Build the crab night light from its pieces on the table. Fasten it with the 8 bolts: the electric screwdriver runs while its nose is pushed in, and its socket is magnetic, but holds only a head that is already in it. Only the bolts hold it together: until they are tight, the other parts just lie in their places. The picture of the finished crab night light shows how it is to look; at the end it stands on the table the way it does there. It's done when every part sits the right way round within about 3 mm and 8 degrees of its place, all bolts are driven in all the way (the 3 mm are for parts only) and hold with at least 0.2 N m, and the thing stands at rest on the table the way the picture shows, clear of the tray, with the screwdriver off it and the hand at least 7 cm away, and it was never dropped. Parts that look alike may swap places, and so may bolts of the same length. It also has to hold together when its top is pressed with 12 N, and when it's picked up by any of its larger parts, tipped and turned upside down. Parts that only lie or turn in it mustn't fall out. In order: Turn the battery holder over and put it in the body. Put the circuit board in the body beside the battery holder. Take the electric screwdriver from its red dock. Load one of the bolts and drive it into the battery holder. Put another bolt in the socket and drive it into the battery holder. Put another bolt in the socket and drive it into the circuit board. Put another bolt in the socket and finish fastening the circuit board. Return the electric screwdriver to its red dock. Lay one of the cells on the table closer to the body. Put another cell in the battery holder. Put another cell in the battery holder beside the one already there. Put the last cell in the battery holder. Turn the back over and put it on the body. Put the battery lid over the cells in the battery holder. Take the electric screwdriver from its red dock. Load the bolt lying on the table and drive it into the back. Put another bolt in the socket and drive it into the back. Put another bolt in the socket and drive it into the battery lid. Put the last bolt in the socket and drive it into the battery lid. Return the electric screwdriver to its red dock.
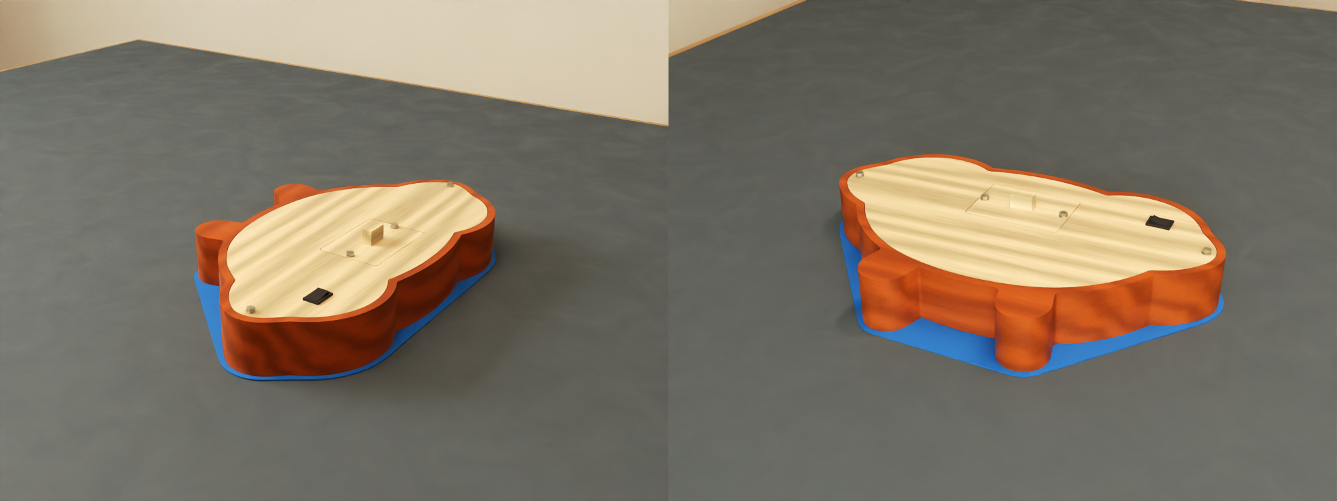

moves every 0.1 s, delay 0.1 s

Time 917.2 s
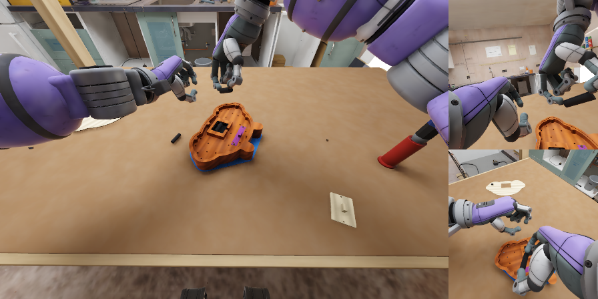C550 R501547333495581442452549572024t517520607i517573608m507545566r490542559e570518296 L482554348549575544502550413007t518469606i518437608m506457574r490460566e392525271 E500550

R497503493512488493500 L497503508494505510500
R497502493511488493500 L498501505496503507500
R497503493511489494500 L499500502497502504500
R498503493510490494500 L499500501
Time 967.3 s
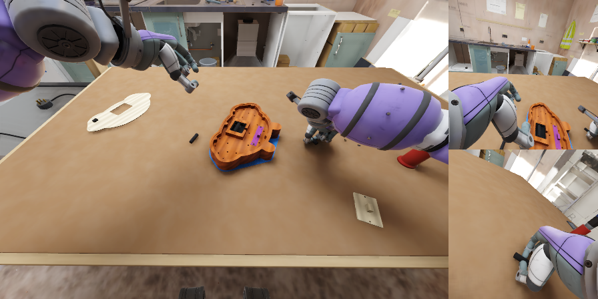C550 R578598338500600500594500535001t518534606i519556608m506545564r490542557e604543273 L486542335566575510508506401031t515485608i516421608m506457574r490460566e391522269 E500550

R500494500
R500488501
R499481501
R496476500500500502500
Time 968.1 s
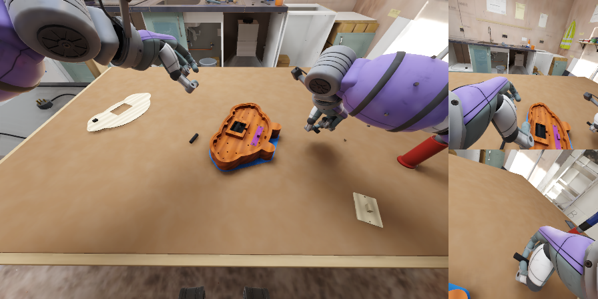C550 R571584338490599499594510533001t518534606i519556608m506545564r490542557e604538275 L486542335566575510508506401031t515485608i516421608m506457574r490460566e391522269 E500550

R465481499496503517500e493482508
R465481500497503517500
R465480500497503517500
R466481498496503517500e492496507
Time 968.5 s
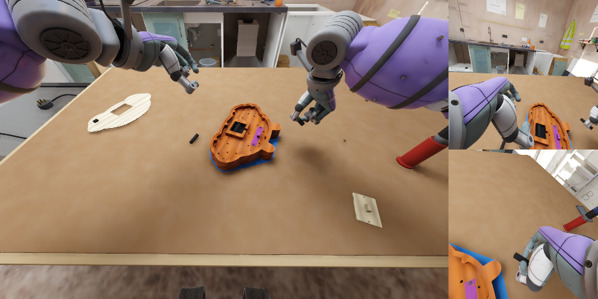C550 R555576338465594495590535527001t518534606i519556608m506545564r490542557e601532278 L486543335566575510508506401031t515485608i516421608m506457574r490460566e391522269 E500550

R465481498496503518500
R466484499497503517500
R466488499497503517500
R465491499497503517500
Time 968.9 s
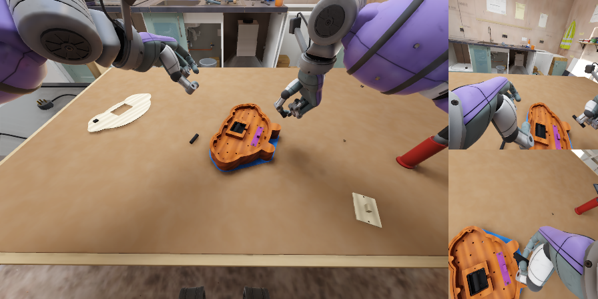C550 R539568337443582493579558521001t518534606i519556608m506545564r490542557e597532282 L486543335566575510508506401031t515485608i516421608m506457574r490460566e391522269 E500550

R465494499497503518500
R465497499497503518500e494508504 L502502500
R465498499496503517500 L507508501
R465499498496503517500 L512514502
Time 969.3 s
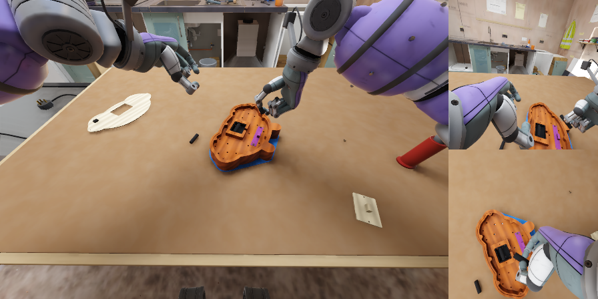C550 R523565336423564492562577514001t518534606i519556608m506545564r490542557e594535284 L487543335566575510508506401031t515485608i516421608m506457574r490460566e391522269 E500550

R465499499497503518500 L516518503
R467499499497503517500 L517518503
R471498499497502515500 L516516502
R475498499498502513500 L514515502
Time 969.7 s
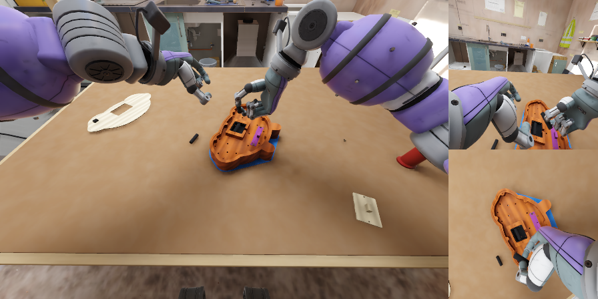C550 R509564336411545493544589508001t518534606i519556608m506545564r490542557e590541285 L493550336566575510508506400031t515485608i516421608m506457574r490460566e395526274 E500550

R482499500499502510500 L512514502
R487500499499501506500 L512514501
R495500500 L510512501499500500500
R499500500500500501500 L508510501
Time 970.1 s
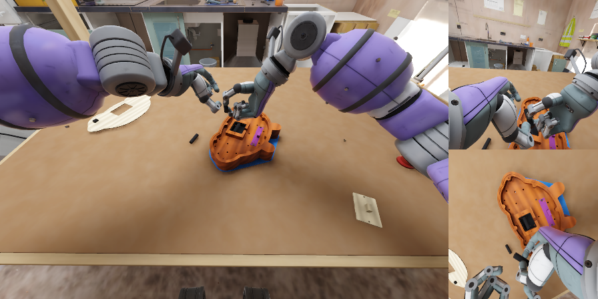C550 R500563336405531494530595505001t518534606i519556608m506545564r490542557e588545286 L499557337566575509508505400031t515485608i516421608m506457574r490460566e399529278 E500550

L503505501500500500500
R500500500
hold
hold
hold
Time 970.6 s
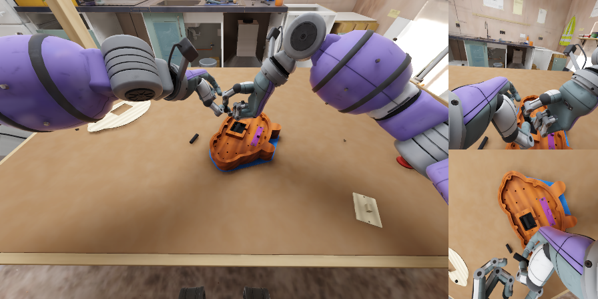C550 R500563336405530494530595505001t518534606i519556608m506545564r490542557e588546286 L500559337566575509508505400031t515485608i516421608m506457574r490460566e400531279 E500550

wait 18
L501501500
L503503500
L504505500
L505505500
L504504500
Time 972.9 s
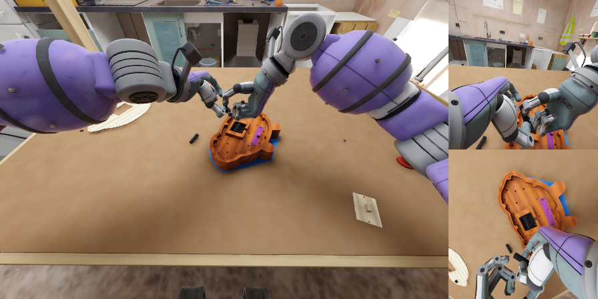C550 R500563336405530494530595505001t518534606i519556608m506545564r490542557e588546286 L502560337566575509508505400031t515485608i516421608m506457574r490460566e401531280 E500550

L503504500500499500500
L503503500
hold
hold
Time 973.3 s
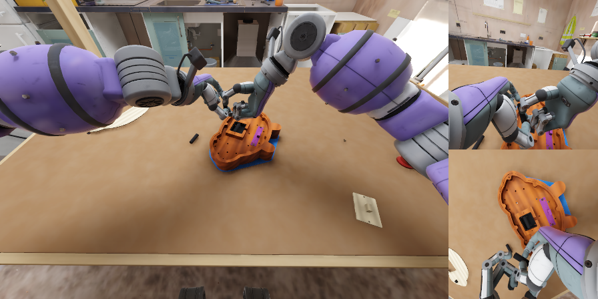C550 R500563336405530494530595505001t518534606i519556608m506545564r490542557e588546286 L503561337566575510509505401031t515485608i516421608m506457574r490460566e403532281 E500550

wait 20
L499500500
hold
hold
Lt500499499i500502499
Lt501496498i501505499
hold
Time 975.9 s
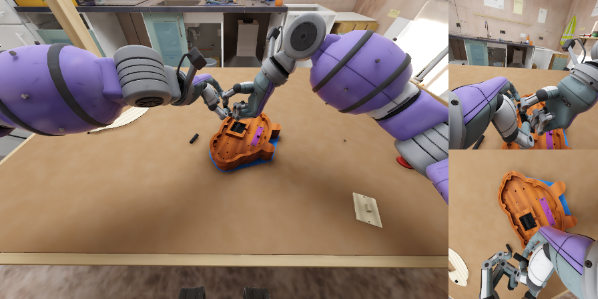C550 R500563336405530494530595505001t518534606i519556608m506545564r490542557e588546286 L503561337566575510509505401031t515485608i516421608m506457574r490460566e402532281 E500550

Lt501496499i501505500
Lt501496500i501505500
Li500505500
Lt500500501i500501500
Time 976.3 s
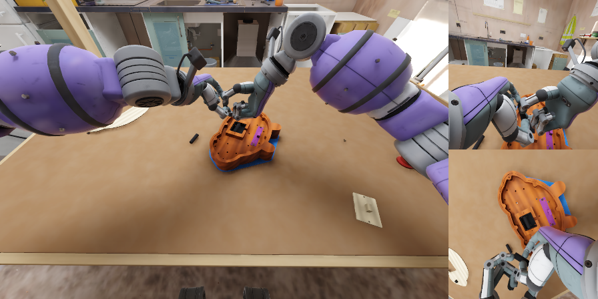C550 R500563336405530494530595505001t518534606i519556608m506545564r490542557e588546286 L503561337566575510509505401023t517480606i517427608m506457574r490460566e402532281 E500550

Lt499499500i500503499m500500499r500500499
Lt499498499m500500497r500500497
Lt500497499i501505499
Lm500500497r500500497
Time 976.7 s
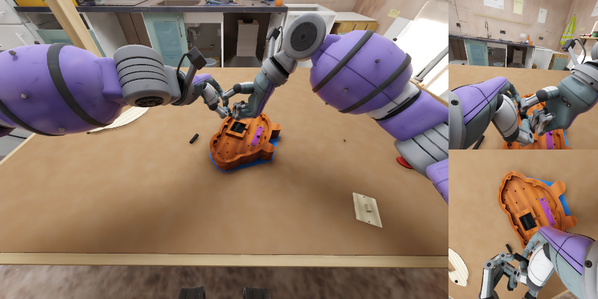C550 R500563336405530494530595505001t518534606i519556608m506545564r490542557e588546286 L503561337566575510509505401023t516480607i517427608m506457573r490460565e402532281 E500550

Lt500497499m500500497r500500497
Lm500500497
Lm500500497r500499498
hold
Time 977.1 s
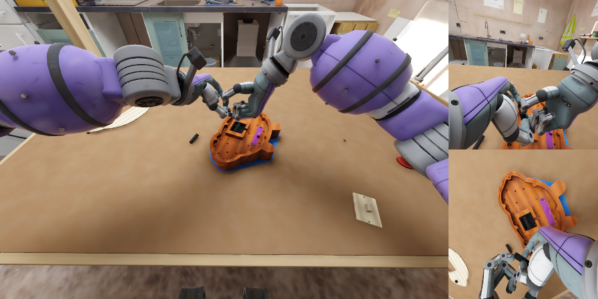C550 R500563336405530494530595505001t518534606i519556608m506545564r490542557e588546286 L503561337566575510509505401023t516480607i517428608m506457570r490460561e402532281 E500550

Lm500499498r500499499
Lr500499499
Rt500502499i500498499
Rt500501500i500499500
Rt500499500i500501500
Rt500498500i500502500
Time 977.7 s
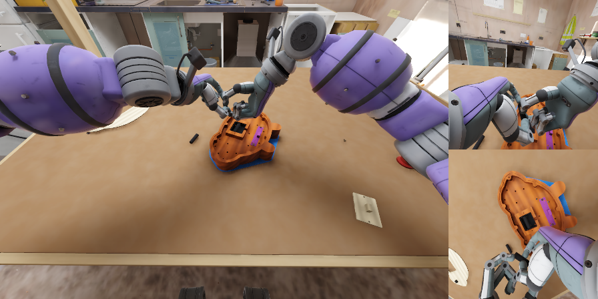C550 R500563336405530494530595505001t518534606i519557608m506545564r490542557e588546286 L503561337566575510509505401023t516480607i517428608m506456566r490458559e402532281 E500550

Rt500497500
Rt500497500i500503500
Ri500503500
hold
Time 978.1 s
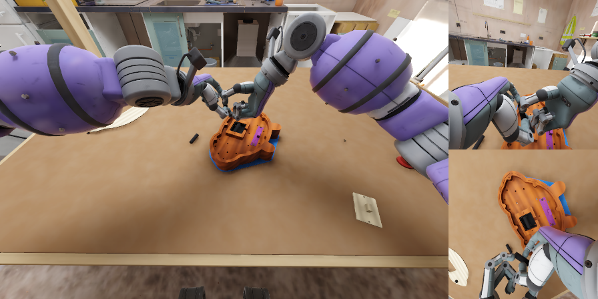C550 R500563336405530494530595505006t518531606i519560608m506545564r490542557e588546286 L503561337566575510509505401023t516480607i517428608m506456566r490458559e402532281 E500550

Ri499503499m500499504r500499503
Rm500499507r500499505
Ri499501500m500499507r500499506
Rm500500505r500499505
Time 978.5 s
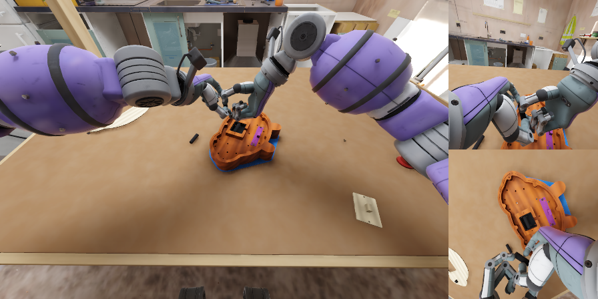C550 R500563336405530494530595505008t518531606i518563607m506543569r490541561e588546286 L503561337566575510509505401023t516480607i517428608m506456566r490458559e402532281 E500550

hold
Rm500500502r500500502
Rm500500502
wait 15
Lt501497499
hold
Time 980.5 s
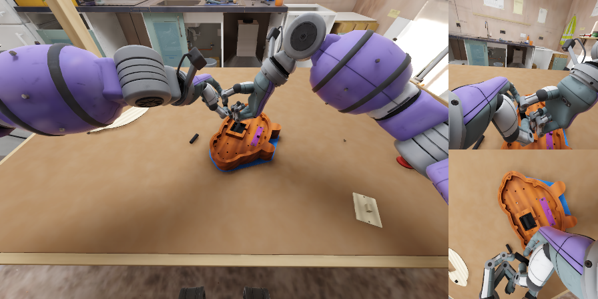C550 R500563336405530494530595505008t518531606i518563608m506543574r490540566e588546286 L503561337566575510509505401023t516480607i517428608m506456566r490458559e402532281 E500550

hold
Lt500497499
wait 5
Lt499497499
hold
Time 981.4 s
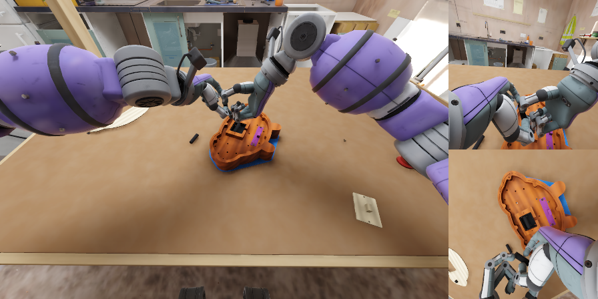C550 R500563336405530494530595505008t518531606i518563608m506543574r490540566e588546286 L503561337566575510509505401023t517480607i517428608m506456566r490458559e402532281 E500550

hold
hold
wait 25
Li500505498
hold
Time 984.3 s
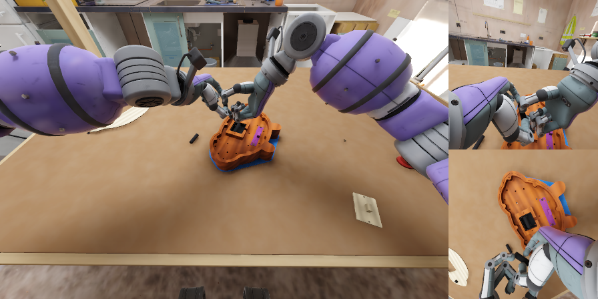C550 R500563336405530494530595505008t518531606i518563608m506543574r490540566e588546286 L503561337566575510509505401023t517480607i517428608m506456566r490458559e402532281 E500550

hold
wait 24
Lt499497499
hold
hold
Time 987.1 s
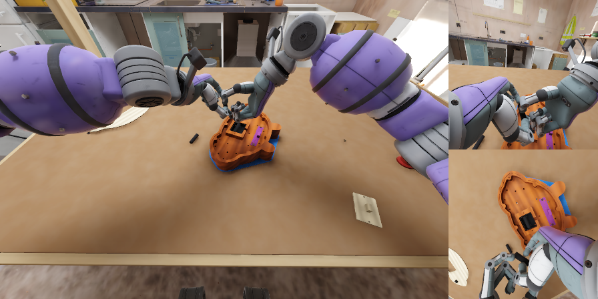C550 R500563336405530494530595505008t518531606i518563608m506543574r490540566e588546286 L503561337566575510509505401023t517480607i516428608m506456566r490458559e402532281 E500550

hold
hold
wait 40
R501500500 L498500499
R507498501 L493502499
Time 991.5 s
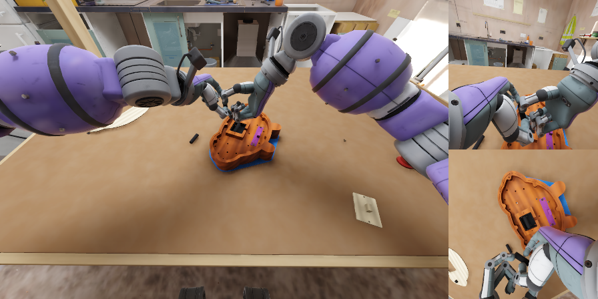C550 R500563336405530494530595505008t518531606i518563608m506543574r490540566e588546286 L503561337566575510509505401023t516480607i516428608m506456566r490458559e402532281 E500550

R514495502 L488504499500500501500
R521493502 L490505500500501503500
R526491501500500499500 L496505501500503505500
R529489500502497497500 L505505503501506508500e507491507
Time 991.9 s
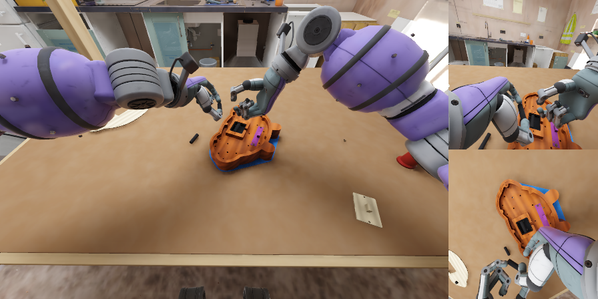C550 R507560336405530494530595505008t518531606i518563608m506543574r490540566e591545284 L499563337563577509507505400023t516480607i516428608m506456566r490458559e400533279 E500550

R528488499504494494500 L511505505502508512500
R525487496506492491500 L514505505502508514500
R523488494508490489500 L515506505502508515500
R523487493509489488500 L516507506502509515500
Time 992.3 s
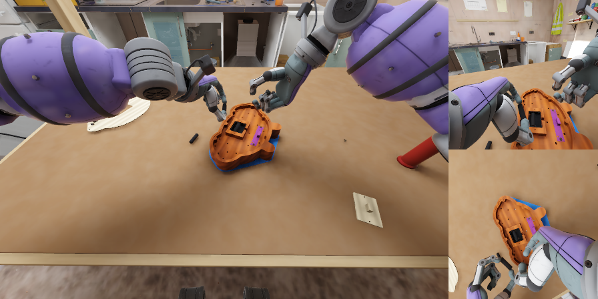C550 R519555335409541488539591515008t518531606i518563608m506543574r490540566e596540281 L503565339550587505495508400023t516480607i516428608m506456566r490458559e405528283 E500550

R523487493509489488500 L516507506502509515500
R522488492508489488500 L515507506502509515500
R522489492508490488500 L515507505502508515500e526486513
R522488493509489487500e507486495 L515507505502509515500
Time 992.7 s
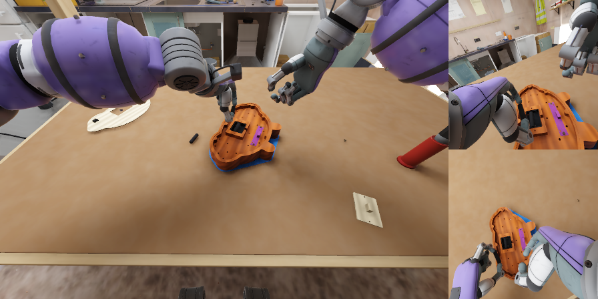C550 R530550331421558481550580534008t518531606i518563608m506543574r490540566e599534280 L509569341529596502479508402023t516480607i517428608m506456566r490458559e416524290 E500550

R522487493509489487500 L515506506502509515500
R521486492508489488500e509481491 L514505506502508514500
R522489492508489488500e511481489 L514509504502508513500
R523488493509489488500e512479487 L511508504502506510500
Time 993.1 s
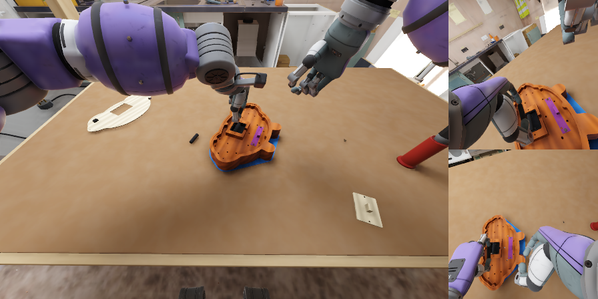C550 R540545328437574478557564552008t518531606i518563608m506543574r490540566e602528277 L515573343508600502465504406023t516480607i517428608m506456566r490458559e429519295 E500550

R522489494509490488500 L506509503501504507500
R521488493508489488500e509486488 L502509501
R522487492508489488500e511484485 L501509500e502506501
R521488491509490488500
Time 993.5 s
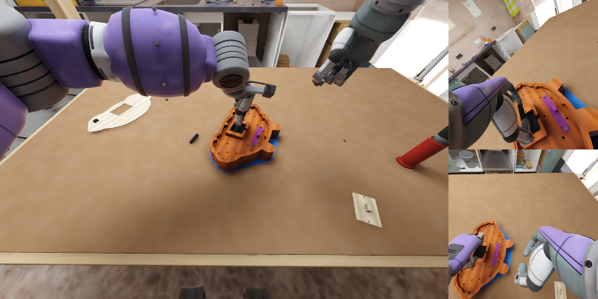C550 R550541325455587479556546569008t518531606i518563608m506543574r490540566e607521272 L517577344499600503460502408023t516480607i517428608m506456566r490458559e435518296 E500550

R521489491509489488500e511491484 L500503500
R521487492508489488500
R521487492508490488500
R521488491508489488500 L500501500
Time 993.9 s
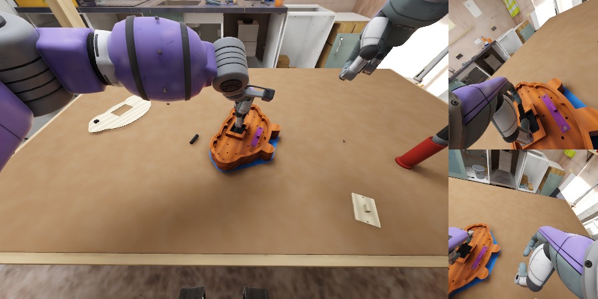C550 R561537322475596486551525582008t518531606i518563608m506543574r490540566e612517265 L517578345499600503460503408023t516480607i517428608m506456566r490458559e435520297 E500550

R521489491508489488500
R520490492508490489500
R517491494507492490500
R514493495505494492500
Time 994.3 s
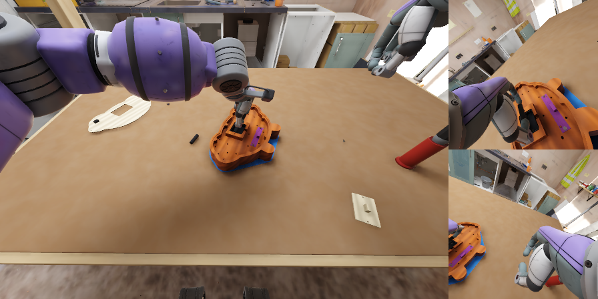C550 R569533319491599494541509591008t518531606i518563608m506543574r490540566e616517258 L517579345499600503460503408023t516480607i517428608m506456566r490458559e435521297 E500550

R509496497504496495500
R504498499502497498500
hold
R500500500 Li501504499
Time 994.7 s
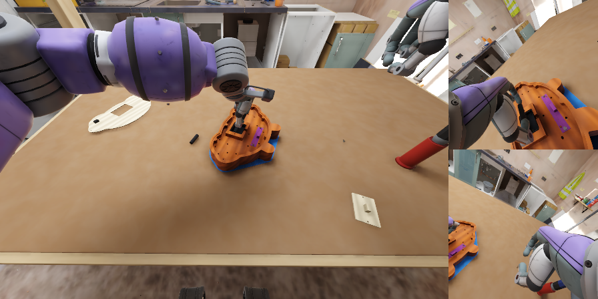C550 R574530318500600500535500594008t518531606i518563608m506543574r490540566e618517254 L517579345499600503460503408023t516480607i517428608m506456566r490458559e435521297 E500550

hold
hold
hold
hold
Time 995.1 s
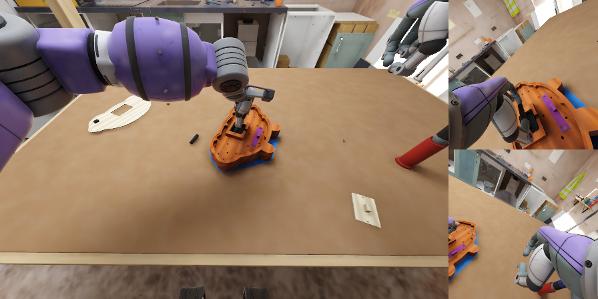C550 R574530318500600500535500594008t518531606i518563608m506543574r490540566e618517254 L517579345499600503460503408023t516480607i517428608m506456566r490458559e435521297 E500550

hold
hold
hold
hold
Lt500497499
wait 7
Lt501497499
hold
hold
hold
hold
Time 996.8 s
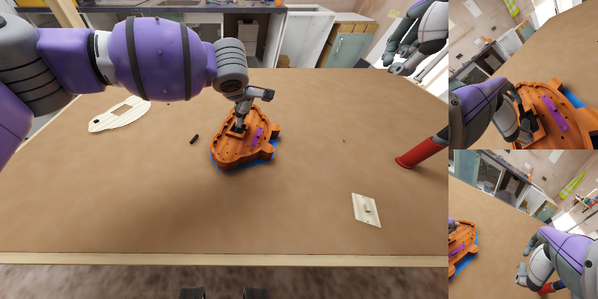C550 R574530318500600500535500594008t518531606i518563608m506543574r490540566e618517254 L517579345499600503460503408023t517480607i517428608m506456566r490458559e435521297 E500550

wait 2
L500502500
L500508499501500502500
L500513499502500504500
L501517499502500504500
L500517500502500504500
